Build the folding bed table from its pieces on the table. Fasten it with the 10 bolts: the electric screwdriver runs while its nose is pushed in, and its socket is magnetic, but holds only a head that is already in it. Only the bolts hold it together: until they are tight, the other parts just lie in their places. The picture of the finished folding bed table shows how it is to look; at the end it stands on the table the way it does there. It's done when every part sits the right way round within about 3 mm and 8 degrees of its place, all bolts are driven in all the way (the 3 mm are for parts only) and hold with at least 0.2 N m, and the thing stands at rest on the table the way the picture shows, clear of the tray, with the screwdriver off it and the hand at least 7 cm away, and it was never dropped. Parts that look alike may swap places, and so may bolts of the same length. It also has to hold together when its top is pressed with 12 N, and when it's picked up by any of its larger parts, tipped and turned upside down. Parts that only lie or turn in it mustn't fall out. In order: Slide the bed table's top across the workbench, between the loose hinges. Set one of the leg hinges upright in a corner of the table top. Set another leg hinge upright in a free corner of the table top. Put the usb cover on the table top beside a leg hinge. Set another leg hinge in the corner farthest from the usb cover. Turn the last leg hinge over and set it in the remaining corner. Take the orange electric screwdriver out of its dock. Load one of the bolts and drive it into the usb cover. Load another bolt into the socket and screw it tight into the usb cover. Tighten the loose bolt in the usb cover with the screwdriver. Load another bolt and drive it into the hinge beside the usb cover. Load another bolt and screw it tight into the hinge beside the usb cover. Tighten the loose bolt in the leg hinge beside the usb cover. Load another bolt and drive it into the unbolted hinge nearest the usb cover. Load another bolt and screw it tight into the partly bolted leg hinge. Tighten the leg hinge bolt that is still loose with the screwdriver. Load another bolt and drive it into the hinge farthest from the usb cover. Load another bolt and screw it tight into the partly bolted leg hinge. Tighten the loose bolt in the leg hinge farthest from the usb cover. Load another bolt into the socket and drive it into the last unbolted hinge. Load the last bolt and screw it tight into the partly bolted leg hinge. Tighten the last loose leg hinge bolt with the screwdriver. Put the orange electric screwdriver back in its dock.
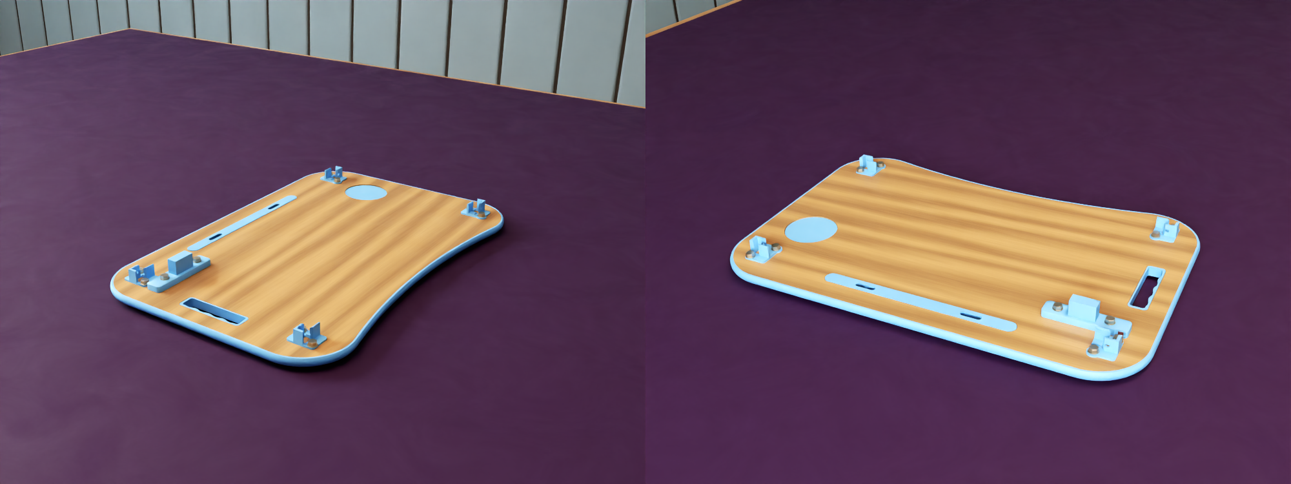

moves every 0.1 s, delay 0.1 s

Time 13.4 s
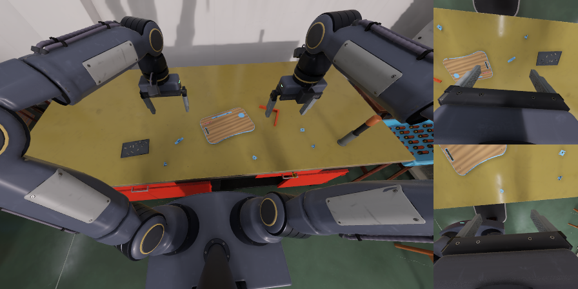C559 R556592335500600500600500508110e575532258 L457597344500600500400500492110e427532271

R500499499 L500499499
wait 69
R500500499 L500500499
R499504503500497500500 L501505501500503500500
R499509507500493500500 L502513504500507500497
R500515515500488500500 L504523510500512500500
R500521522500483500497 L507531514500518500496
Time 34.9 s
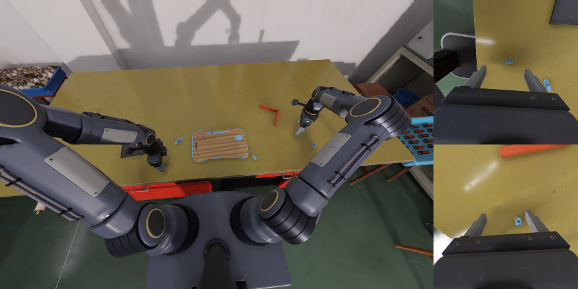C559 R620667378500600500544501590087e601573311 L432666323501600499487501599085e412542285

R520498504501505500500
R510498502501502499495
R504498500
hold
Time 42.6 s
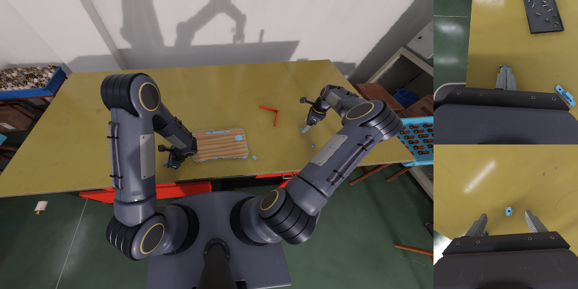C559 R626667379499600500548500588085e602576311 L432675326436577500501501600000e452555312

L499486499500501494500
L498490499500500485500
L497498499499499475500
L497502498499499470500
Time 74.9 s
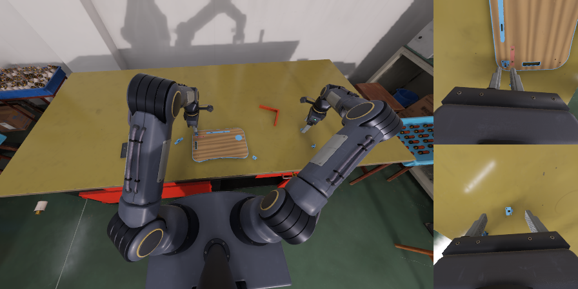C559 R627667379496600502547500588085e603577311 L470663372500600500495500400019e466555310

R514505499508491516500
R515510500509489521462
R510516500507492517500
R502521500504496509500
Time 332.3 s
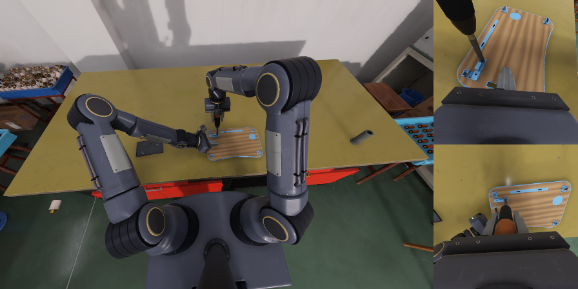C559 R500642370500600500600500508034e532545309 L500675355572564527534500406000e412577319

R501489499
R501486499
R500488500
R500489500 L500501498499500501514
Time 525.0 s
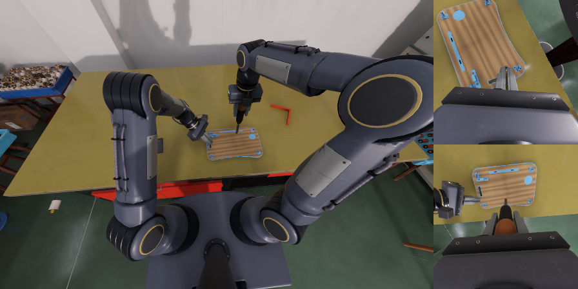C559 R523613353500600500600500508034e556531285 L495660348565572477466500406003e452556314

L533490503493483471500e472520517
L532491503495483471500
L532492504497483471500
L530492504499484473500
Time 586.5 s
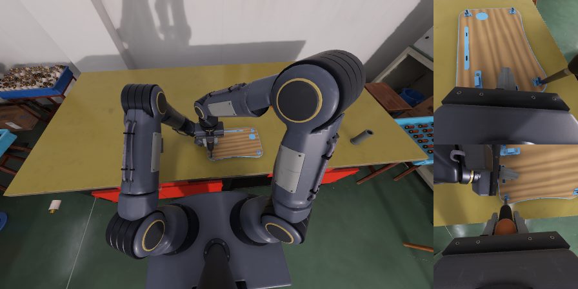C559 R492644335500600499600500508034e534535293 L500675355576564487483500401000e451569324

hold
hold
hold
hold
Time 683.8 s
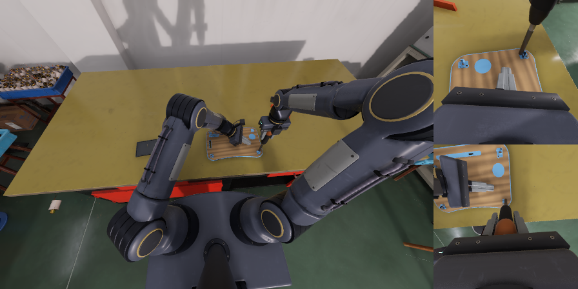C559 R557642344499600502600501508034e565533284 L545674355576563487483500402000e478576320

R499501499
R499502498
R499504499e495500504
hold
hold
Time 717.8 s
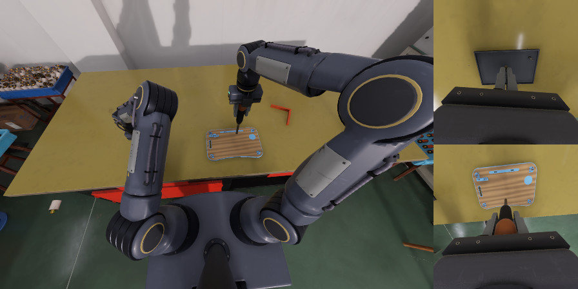C559 R524613353499600500600500508034e555531284 L406671352500600500600500500003e462565319

L548493498500530500500
L551496498502530499500e524486480
L552496499504529497500
L552495500509527494500
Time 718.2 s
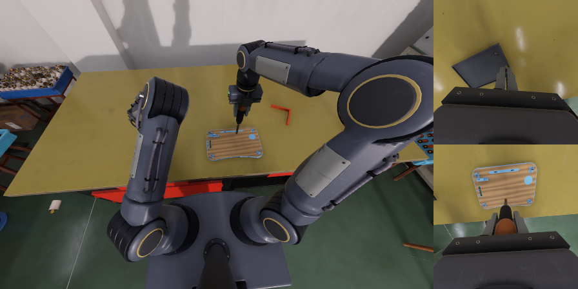C559 R523613353499600500600501508034e555531284 L426667352501600502591500458003e472557310

L553494501513524491500
L555494502517520486500
L557494503519518482500e454476487
L557492503519517479500
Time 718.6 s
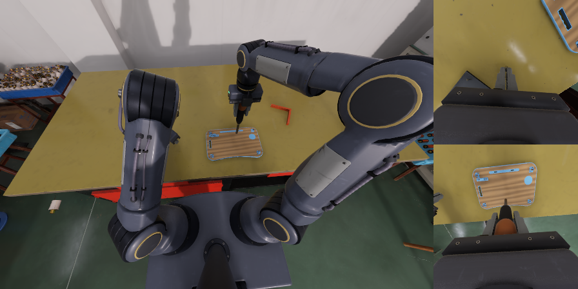C559 R523613353499600500600501508034e555531284 L450665353520596520571500429003e460545301

L558490502518517477500e448496502
L558490501517517475500
L559491501516517474500e475518521
L556490501514516474500
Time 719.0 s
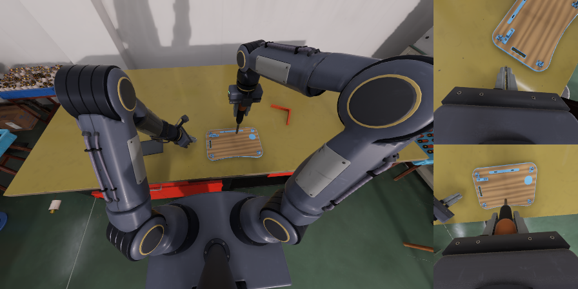C559 R524613353499600500600501508034e556531284 L476662354557575533550500413003e444547305

L555489499512516473500
L555488497510516471500
L556487495509516471500
L552488496506514474500e506540530
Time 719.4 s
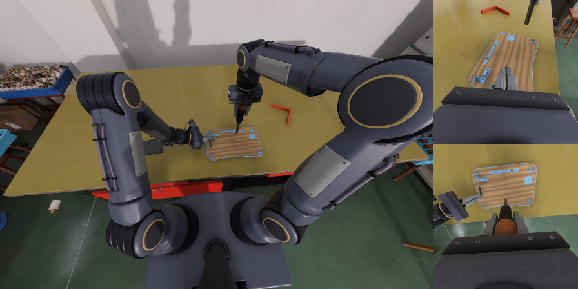C559 R524613353499600500600501508034e555531284 L501657353588540525527500404003e441561318

L546490498504512478500
L537494498502509484500
L528497497501506489500
L518498497501503494500
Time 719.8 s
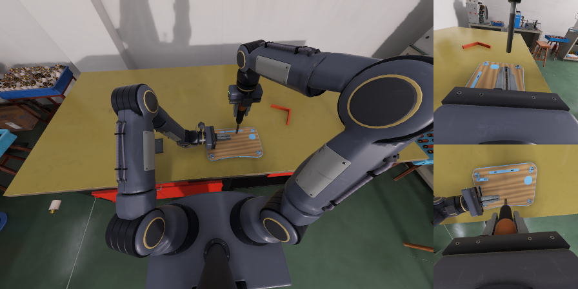C559 R523613353499600500600501508034e555531284 L520654352599512510511500401003e445574326

L510499498
L504500499
hold
hold
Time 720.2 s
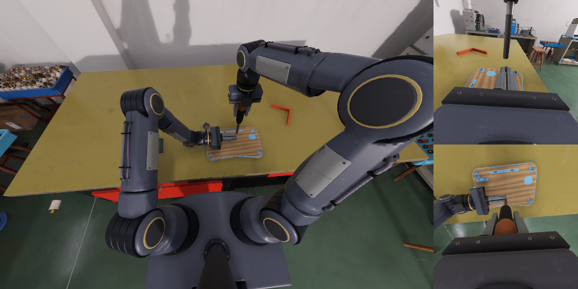C559 R523613353499600500600501508034e555531284 L524654352599509509509500400003e446576327

hold
L500499499
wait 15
R500499499
R500502498
R500505498
R500506498
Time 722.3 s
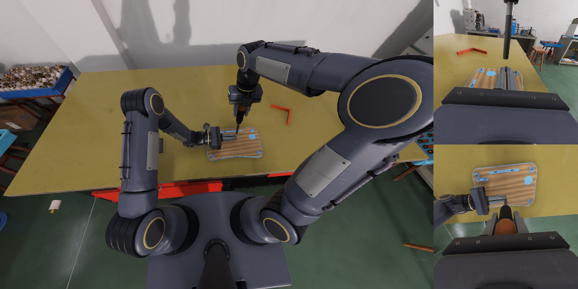C559 R523614353499600500600501508034e555531284 L524654352599509509509500400003e446575327

R500507497
R500506497
R500505498
R501505499
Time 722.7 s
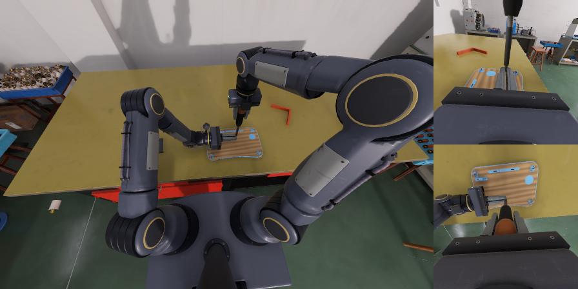C559 R524618352499600500600501508034e555531285 L524654352599509509509500400003e446575327

R500504499
R500504499 L500497499
R500503499
hold
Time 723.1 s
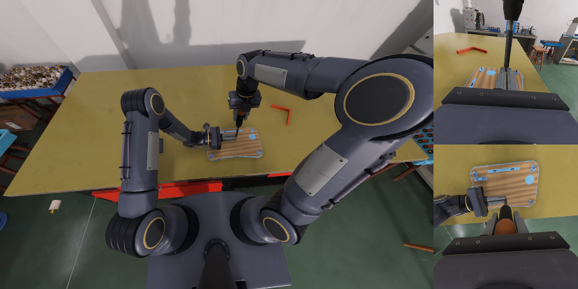C559 R524619352499600500600501508034e555532285 L524655352599510509509500400003e447575327

R500500499
R500498499
R499496499
R499496499
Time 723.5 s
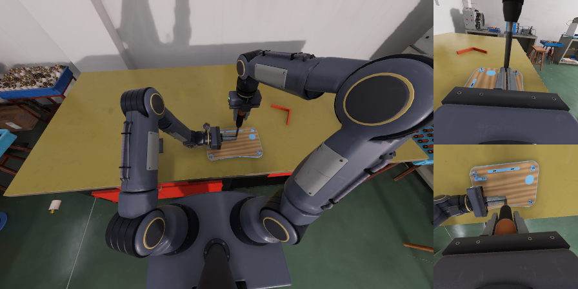C559 R524619352499600500600501508034e555531285 L524654352599509509509500400003e446575326

R499496499
hold
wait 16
R499499499
R499500499 L500501499500500500514
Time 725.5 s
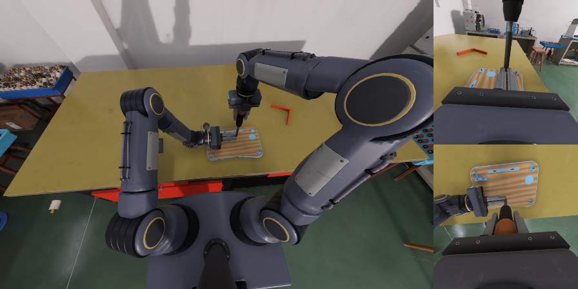C559 R524618352499600500600500508034e555531285 L524653352599508509509500400003e446575327

L500500499500500500507
hold
L500499499
hold
hold
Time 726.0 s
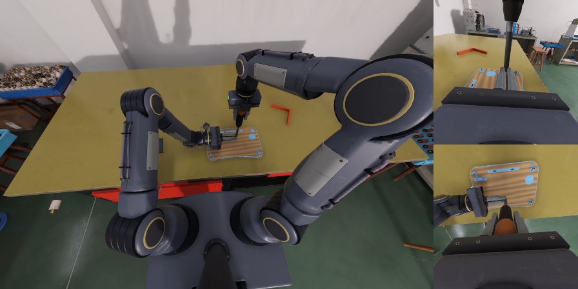C559 R524618352500600500600500508034e555531285 L524654352599509509509500400003e446576327

hold
hold
R500497498
R500493499
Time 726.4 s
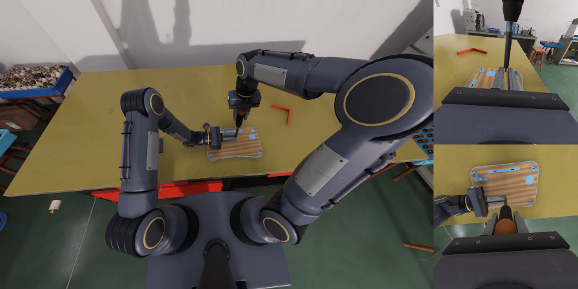C559 R524618352499600500600501508034e555531285 L524654352599509509509500400009e446576327

R500490499
R500489499
R501490499 L499500499500500501497
R502492501 L496501500500500502500
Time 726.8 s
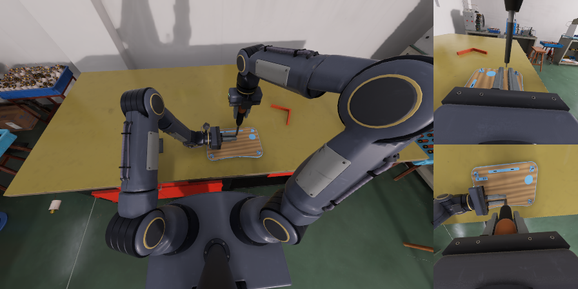C559 R524614352499600500600501508034e556531284 L524654352599509509509500400009e446575327

R506497504 L497505502499500506500
R512502510 L501510506499500511500
R519507516 L508515511499500518497e524485491
R526513523 L515520516498500525500
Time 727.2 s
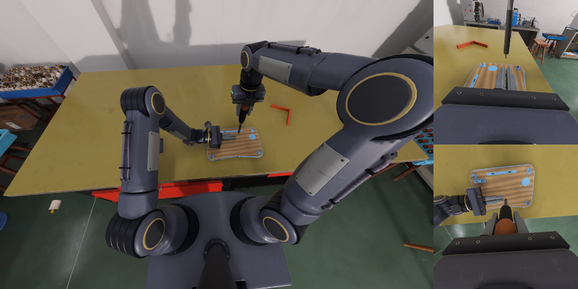C559 R529615357499600500600501508034e556532287 L525658355596526509509500400000e452571324

R531517526 L520522518497500527500
R533520528499500500500 L519523517498500525500
R532521527 L515521513499500520500
R529522526 L510519509499499514500
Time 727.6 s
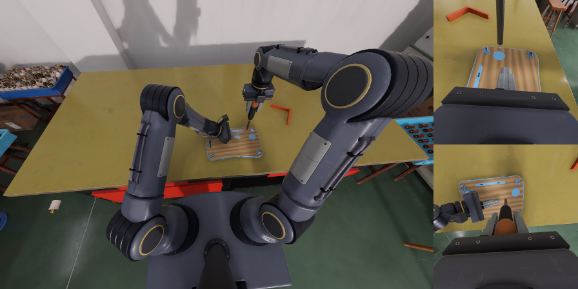C559 R543625369499600499600501508034e555537298 L533668362581558506508500400000e468568319

R524519522 L505516504500499508500
R519517516 L502513501
R511512509 L500509500500500501500
R504507504e495505509 L499506499e505506502
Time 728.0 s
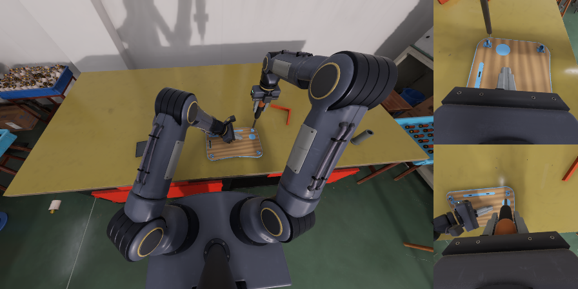C559 R552633377499600499600501508034e556542305 L534674364576564507509500400000e473571319

R500503501 L499503499
L499504498
hold
hold
hold
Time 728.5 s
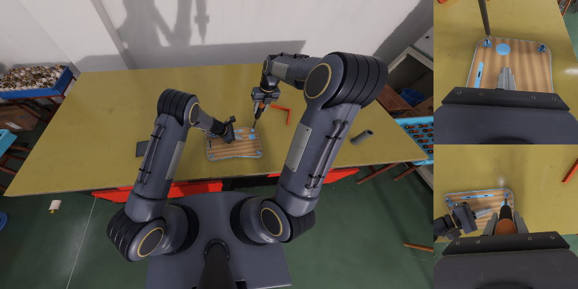C559 R552634378499600499600501508034e555542307 L534675364577564507509500400000e474572320

R500498499
hold
hold
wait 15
R499501499
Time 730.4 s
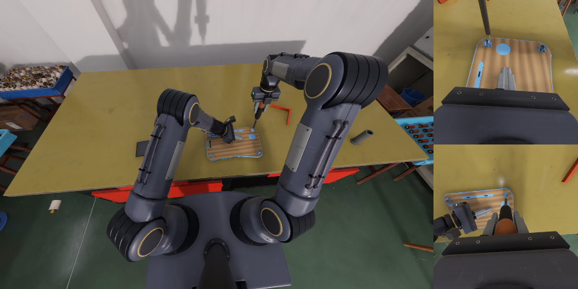C559 R552634378499600499600501508034e555542307 L534675364577564507509500400000e474572320

R498505499
R498509500
R499510500
R499509499
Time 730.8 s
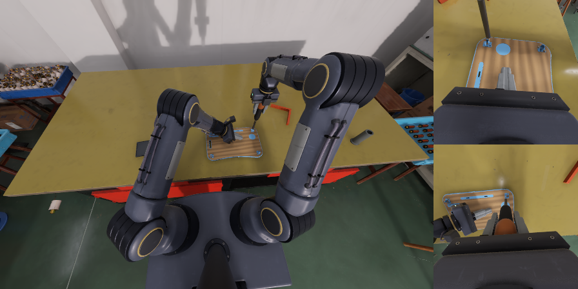C559 R552638378499600499600501508034e555543308 L535675364577564507509500400000e474572320

R499506499
R500503499
R500501499
hold
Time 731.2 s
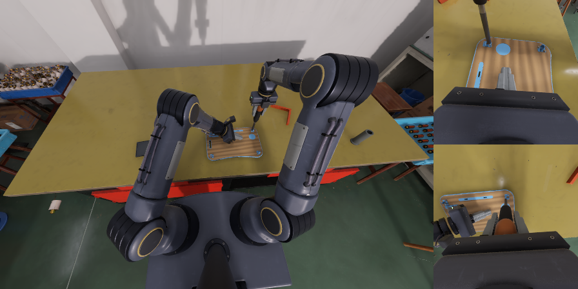C559 R552641378499600499600501508034e555544309 L534675364577564507509500400000e474572320

R499499499
hold
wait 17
R500499499
R500501499
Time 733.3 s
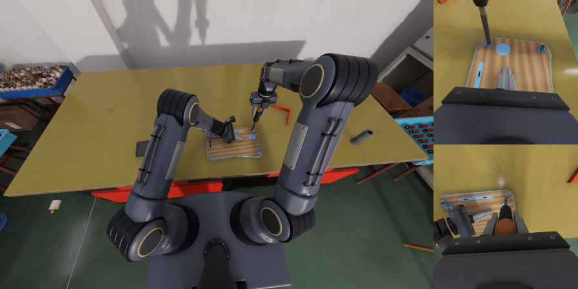C559 R552641378499600499600501508034e555544309 L535675364577564507509500400000e474572320

R500502499
R500501499
hold
R499499499
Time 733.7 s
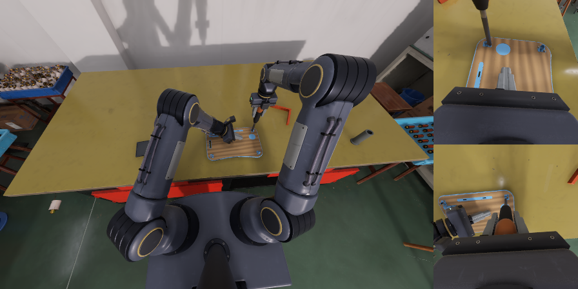C559 R552642378499600499600501508034e555545310 L534675364577564507509500400000e474572320

R499499498
R500499498
R501499499
R501499500
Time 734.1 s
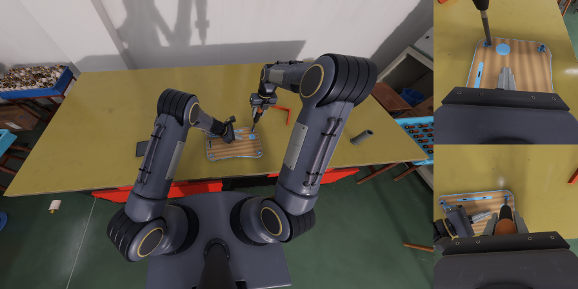C559 R552642378499600499600501508034e555544310 L535675364577564507509500400000e474572320

hold
R499499500
R498500500500500499500
R498500499
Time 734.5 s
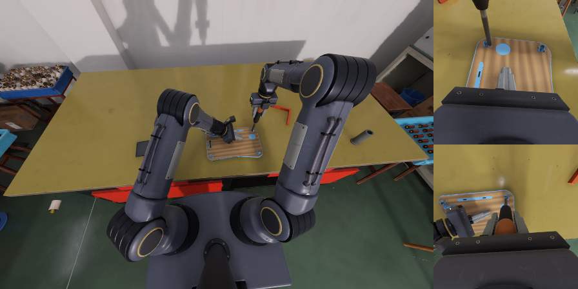C559 R552642378499600499600501508034e555545310 L535675364577564507509500400000e474572320

hold
R500500498
hold
R500500499
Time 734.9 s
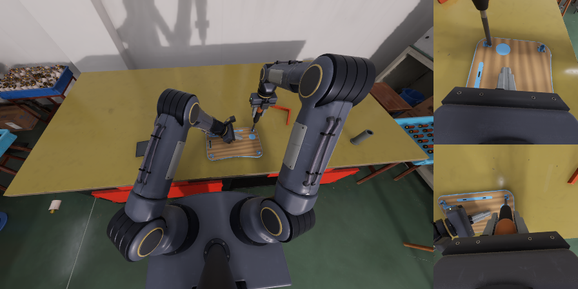C559 R552642378499600499600501508034e555545310 L535675364577564507509500400000e474572320

R500502499
R500504499
hold
hold
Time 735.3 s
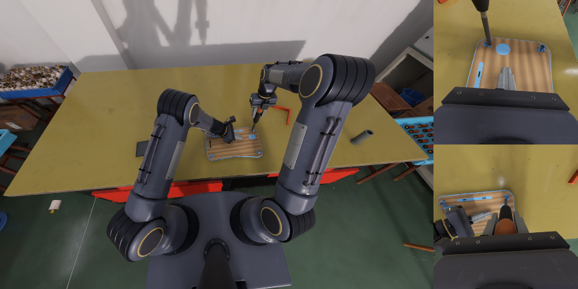C559 R552643378499600499600501508034e555545310 L535675364577564507509500400000e474572320

hold
hold
hold
hold
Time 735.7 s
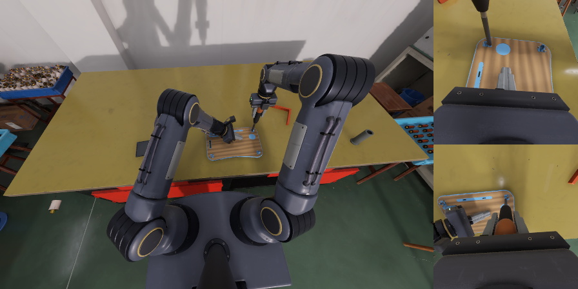C559 R552643378499600499600501508034e555545310 L535675364577564507509500400000e474572320

hold
hold
hold
hold
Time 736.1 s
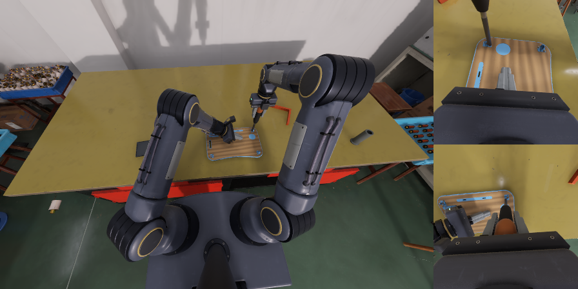C559 R552643378499600499600501508034e555545310 L535675364577564507509500400000e474572320

hold
hold
hold
hold
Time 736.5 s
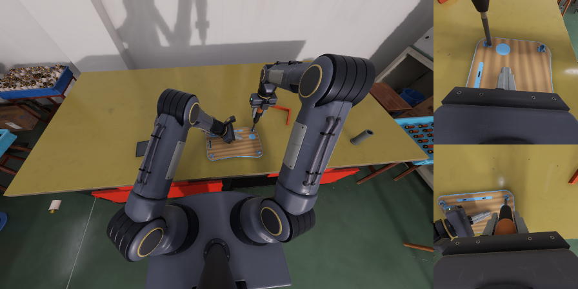C559 R552643378499600499600501508034e555545310 L535675364577564507509500400000e474572320

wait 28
R500500499
R499497499
R499493499
R499490499
R499487499
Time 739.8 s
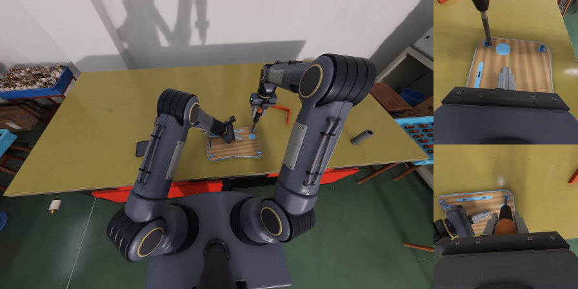C559 R552642378500600499600501508034e555544309 L534674364577564507509500400000e474572320

R499488499
R499490499 L498502498500500501514
R499491499 L498498498500500501507
R497489497 L496492498500500501509
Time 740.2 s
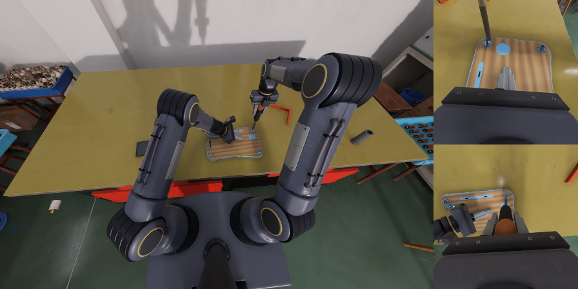C559 R552638377500600499600501508034e555543308 L534674364576564507509500400000e473571319

R494484493 L493483499500499501500
R487479487 L484479498500497503500
R481475482 L473479498499495505500
R475473478 L462483499498493508500
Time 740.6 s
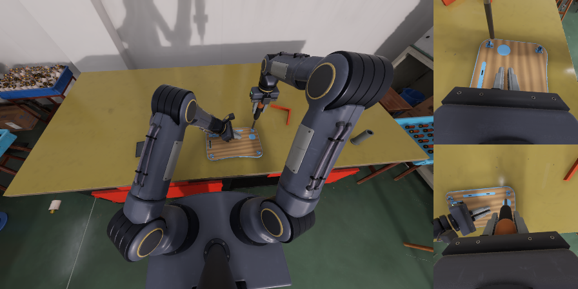C559 R548631374499600499600501508034e554539301 L529668363574567509512500401008e471563315

R471474474 L453487499498491510500e494476482
R468476471501500500500 L448490499498489511500
R467478471 L446493498497489511500
R468480473 L444496498497489511500
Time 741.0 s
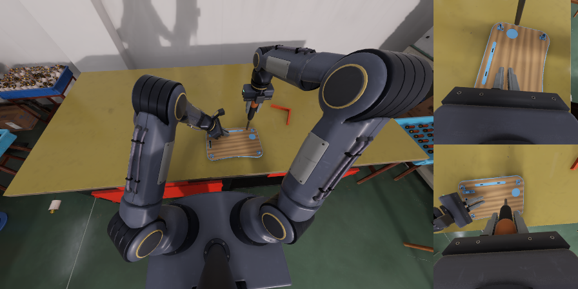C559 R535620363500600500600500508034e554533290 L509662364561577517526500403008e467552307

R472481477 L441499498496489512500e498489490
R480485483 L443501497495489511500
R487490487 L445502497495490511500
R492495491 L444502497495489511500e503499497
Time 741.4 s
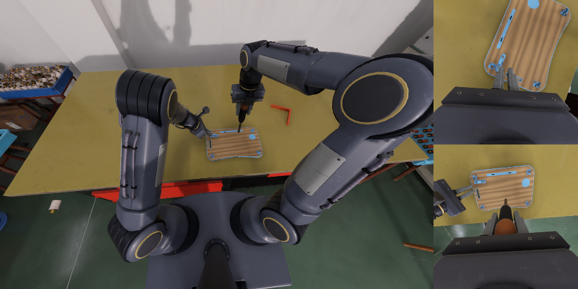C559 R525613354500600500600500508034e555531285 L484662363544587520542500409008e465549304

L443501496494489511500
L444501496494490511500
L443501497494489510500
L444502496493489510500e504509509
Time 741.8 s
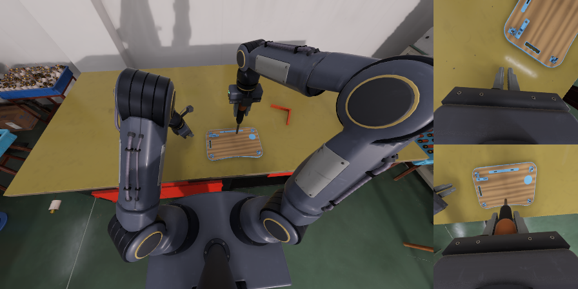C559 R524613353500600500600500508034e555531284 L459663362527595518556500417008e466549304

R499498499 L445504495492489510500
L447506495493489509500
L447509495493490508500
L450511495492490508500e496523522
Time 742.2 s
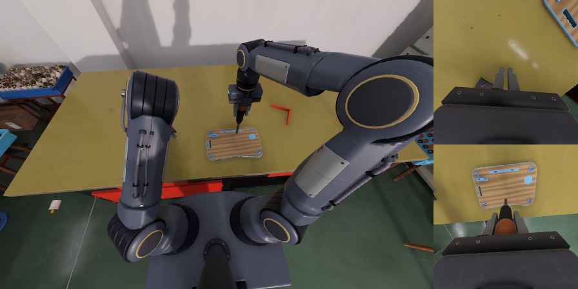C559 R523613353500600500600500508034e555531284 L435665360511599511569500428008e465555310

L453512495493491507500
L465509496495493505500
L477505496496495503500
L487502497498498502500
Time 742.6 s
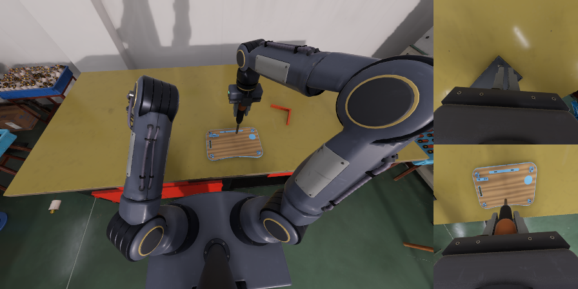C559 R523613353500600500600500508034e555531284 L417669358502600501578500437008e462562317

L495501498
L499500500500500501500
hold
L501499499
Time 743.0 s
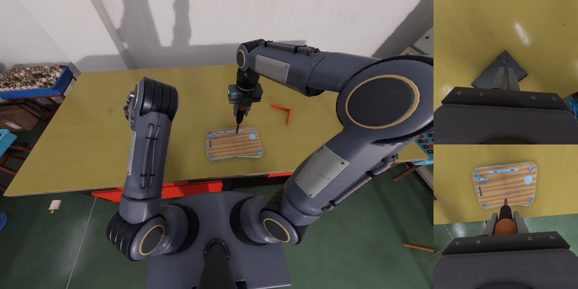C559 R523613353500600500600500508034e555531284 L415670358500600500579500438008e462563318

hold
hold
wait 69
L500499500500502500500
L500499500500508500500
